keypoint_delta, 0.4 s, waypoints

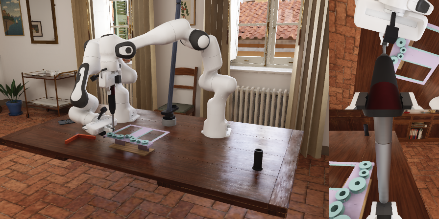R -291 528 1515, 87 22 -45, -46 0 -89, 0. L -279 317 1509, 0 100 0, 24 0 97, 37. Camera 669, 0 27 96, 100 1 0

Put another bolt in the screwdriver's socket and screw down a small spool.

R500500501500501498500501498 L500500501483500492517500508
